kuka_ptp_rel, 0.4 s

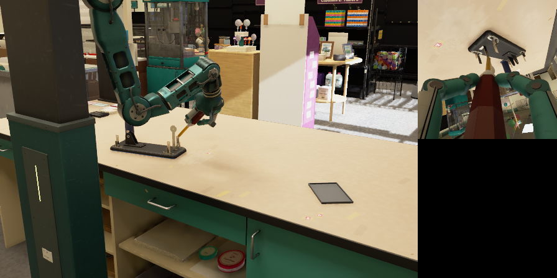R joints 29 6 115 20 -100 -125, 433 -33 180, 20 72 -66, -46 67 59, 25, tips 0 -22 152, 19 11 152, -16 10 152. Torso joints 728. Base. Camera -717 -969 543, 76 58 -28, 60 -80 -1

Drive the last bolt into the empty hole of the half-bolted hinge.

PTP_REL {A1 -11.60, A2 1.80, A3 5.14, A4 -10.18, A5 -2.24, A6 -5.64}
GRIP(10.3)
